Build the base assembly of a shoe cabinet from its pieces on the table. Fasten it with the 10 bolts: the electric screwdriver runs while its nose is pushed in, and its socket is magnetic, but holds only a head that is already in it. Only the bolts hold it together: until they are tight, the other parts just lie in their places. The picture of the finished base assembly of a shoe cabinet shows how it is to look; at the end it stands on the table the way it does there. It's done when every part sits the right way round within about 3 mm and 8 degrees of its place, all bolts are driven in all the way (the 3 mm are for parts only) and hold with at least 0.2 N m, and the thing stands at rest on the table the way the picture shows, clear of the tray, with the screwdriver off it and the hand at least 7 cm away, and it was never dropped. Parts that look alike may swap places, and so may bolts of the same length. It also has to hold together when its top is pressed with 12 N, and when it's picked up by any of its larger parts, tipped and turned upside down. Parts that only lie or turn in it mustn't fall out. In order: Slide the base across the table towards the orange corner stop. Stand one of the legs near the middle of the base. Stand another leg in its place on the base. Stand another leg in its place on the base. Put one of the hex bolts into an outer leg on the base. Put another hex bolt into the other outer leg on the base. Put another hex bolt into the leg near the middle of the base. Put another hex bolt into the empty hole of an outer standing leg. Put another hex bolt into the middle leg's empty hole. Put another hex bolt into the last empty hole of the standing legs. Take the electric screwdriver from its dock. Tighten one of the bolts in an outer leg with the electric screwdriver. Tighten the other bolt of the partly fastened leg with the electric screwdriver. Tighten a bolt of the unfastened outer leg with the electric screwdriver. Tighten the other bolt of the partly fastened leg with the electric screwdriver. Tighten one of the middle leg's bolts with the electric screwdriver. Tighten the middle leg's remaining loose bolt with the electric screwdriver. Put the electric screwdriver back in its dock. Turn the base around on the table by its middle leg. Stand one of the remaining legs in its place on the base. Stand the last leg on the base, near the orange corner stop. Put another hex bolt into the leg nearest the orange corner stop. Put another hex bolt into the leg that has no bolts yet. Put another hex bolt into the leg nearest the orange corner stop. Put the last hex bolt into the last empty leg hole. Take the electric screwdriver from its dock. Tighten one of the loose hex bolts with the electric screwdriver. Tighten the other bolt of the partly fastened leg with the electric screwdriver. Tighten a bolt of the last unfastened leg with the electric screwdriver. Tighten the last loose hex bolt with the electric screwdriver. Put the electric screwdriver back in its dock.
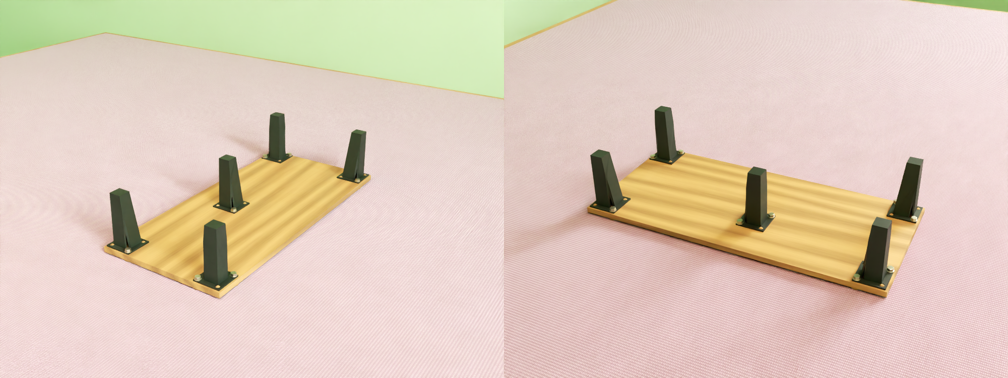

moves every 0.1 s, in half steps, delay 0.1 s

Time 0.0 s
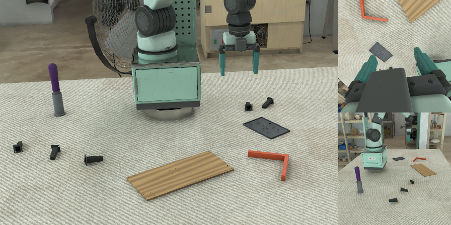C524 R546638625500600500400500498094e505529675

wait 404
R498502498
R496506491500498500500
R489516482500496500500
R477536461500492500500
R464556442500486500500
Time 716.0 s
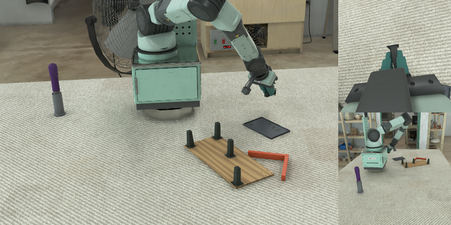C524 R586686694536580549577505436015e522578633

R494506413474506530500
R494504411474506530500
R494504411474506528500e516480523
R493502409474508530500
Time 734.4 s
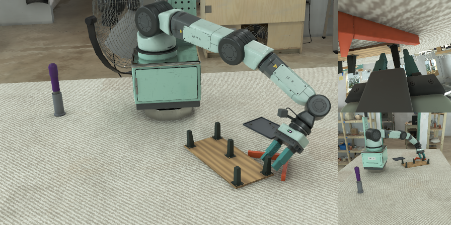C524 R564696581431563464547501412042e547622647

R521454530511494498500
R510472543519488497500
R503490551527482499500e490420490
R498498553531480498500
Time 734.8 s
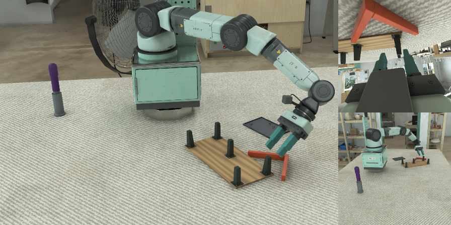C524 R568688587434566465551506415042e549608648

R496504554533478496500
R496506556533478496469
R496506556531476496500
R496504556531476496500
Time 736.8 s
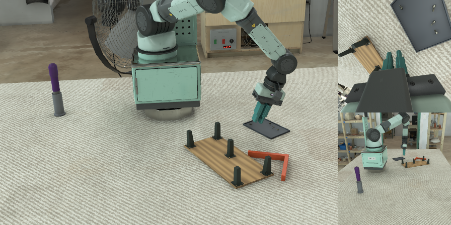C524 R564689642466594503592533520011e528575638

R493500550526470493500
R493500550524470492500
R494500552524470492500
R497498550524470492500e483516481
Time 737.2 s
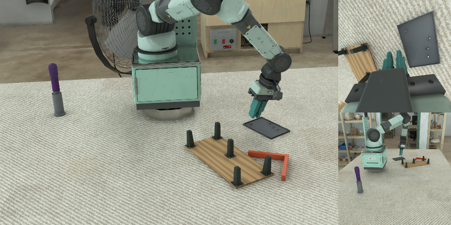C524 R563689652470595512587522544011e524576635

R497498548524470492500
R495502546522470492500
R496514542520474492500
R495526538518478493500
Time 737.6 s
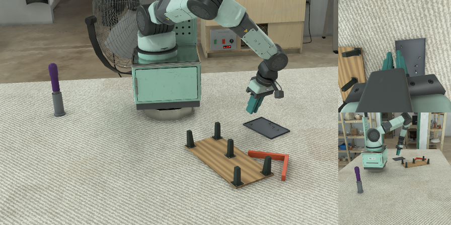C524 R562689662472594521576509565011e521579632

R498540524511486496500
R499544514507492497500
R499536506
R498522502
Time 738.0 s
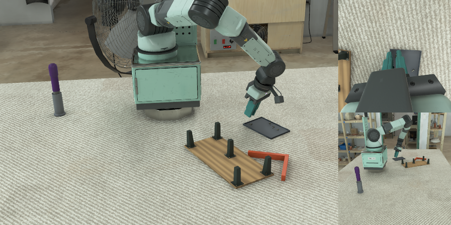C524 R561696668472592526568500573011e522586630

R500510500
hold
R500500500
hold
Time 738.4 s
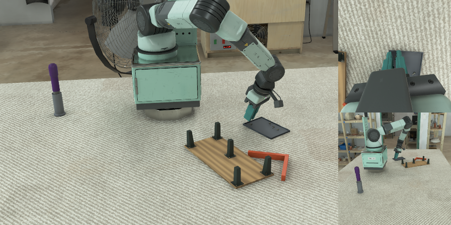C524 R561699668473592526568499573011e523588630

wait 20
R500502498506500509500
R500502498515500517500
R502504498522500522500
R500504498522498522500
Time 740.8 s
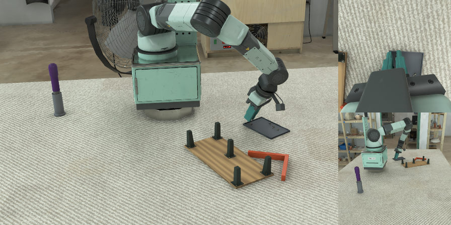C524 R561699668466588532568500573011e524592629

R500506500520498522500
R502506500520500522500
R502506498520500522500
R502504498520500522500
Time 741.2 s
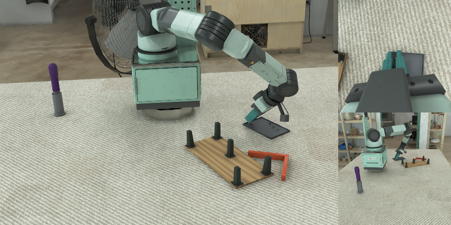C524 R562700667453576545568499573011e527603629

R502504498518498522500
R502506498518500522500
R502506498515500517500
R500508500
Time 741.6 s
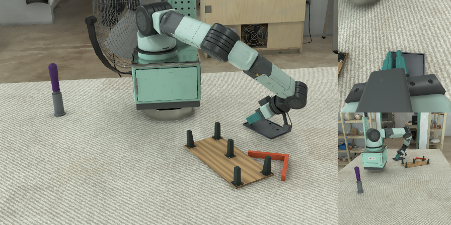C524 R562701667442561554568499574011e531614632

R498508500
R498510500
R500508500
R500500500
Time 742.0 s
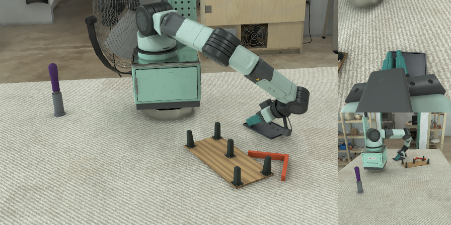C524 R562702667441559555568499574011e533618633

R500500500500500500500
hold
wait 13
R500500500500500500497
hold
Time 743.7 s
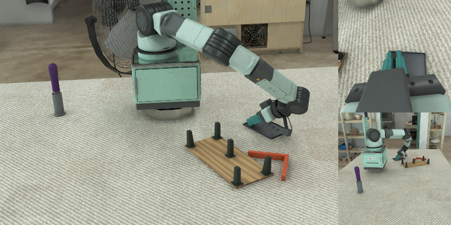C524 R562702667441558555568499574011e533618633

R500500500500500500497
hold
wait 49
R500496500
R500488500
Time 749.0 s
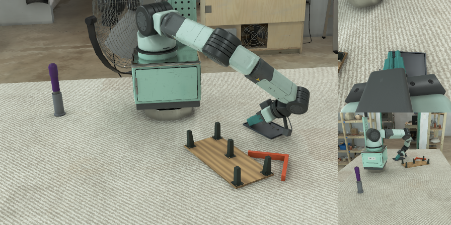C524 R562702667441558555568499574006e533618633

R500478498
R499468494498502500500
R501470484492506499500
R502482468485512495500
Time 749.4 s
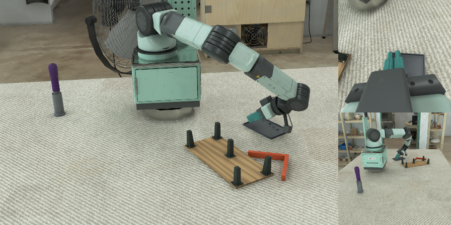C524 R562698666441559555568499573006e532614632

R505492454479518494500
R504496444473522493500
R505498440471524492500
R504498438471526491500
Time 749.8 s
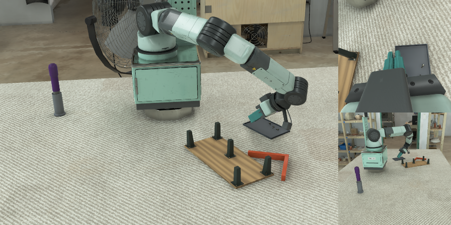C524 R563696658449568552576506565006e527607629

R504498438471526492500
R504496436471524492500
R504494436471524492500
R504494438471524492500
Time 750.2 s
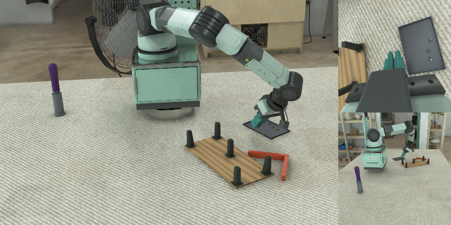C524 R564695645462581545587514548006e522598627

R502494433471526492500
R504494436471524492500
R502494435471524492500
R502492433471526492500
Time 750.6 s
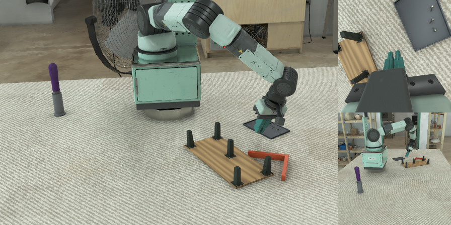C524 R564694632474591533594517529006e517590626

R503492431471526492500
R504492434471524492500
R502492433471524492500
R502494433473526491500
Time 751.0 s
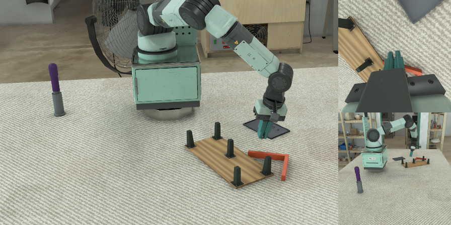C524 R565693618483597517598516507006e515584627

R503494431471526491500
R502492433471524492500
R502490435471524492500
R500492433471524491500
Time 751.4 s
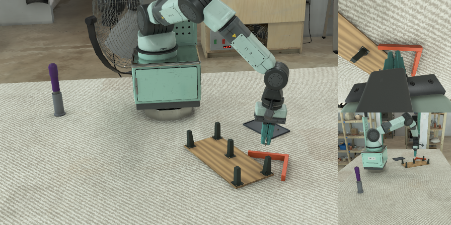C524 R565691604490600500599510487006e515579629

R502500437475520491500e505496505
R500516447483514495500
R495532460491508496500
R493546472
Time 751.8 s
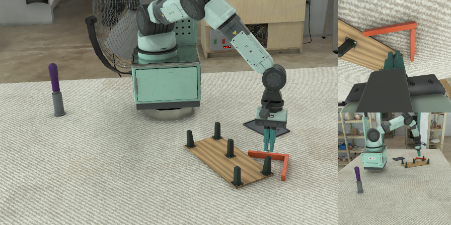C524 R565692591494599485596501472006e517578630

R494546480
R494534489498500500500
R499516494498500500500
R498506498
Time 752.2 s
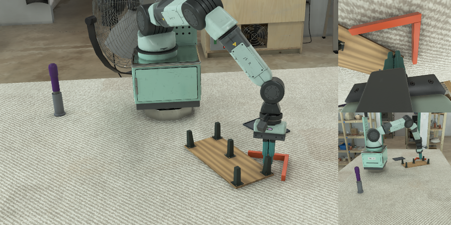C524 R564700587495598483596500470006e518585628

hold
hold
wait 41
R500502498
R499506496
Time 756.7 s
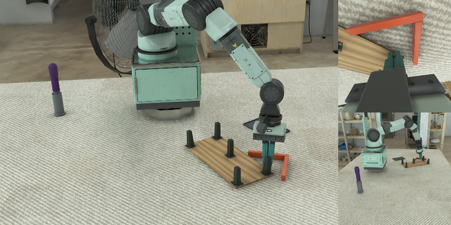C524 R564701587495598482596500470006e518586628

R499508496
R498506498
R498504498
R498504500
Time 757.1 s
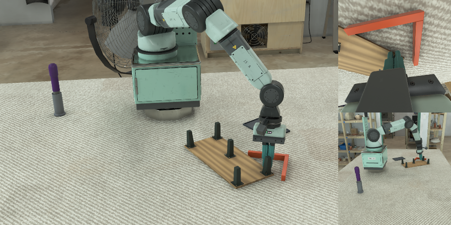C524 R564702586495598482596500470006e518587627

R500504500
R500506500
hold
R498506500
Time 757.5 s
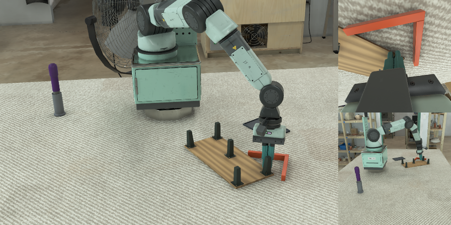C524 R564703586495598482596500470006e518587627

R500504500
hold
hold
R498502500
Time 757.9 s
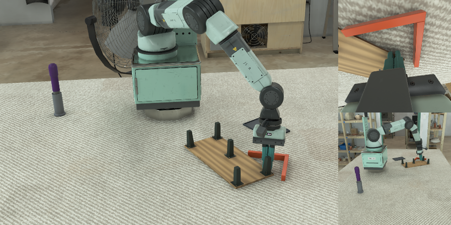C524 R564703586495598482596500470006e518588627

hold
R500500500
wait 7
R500500500500500500505
hold
R498500500
hold
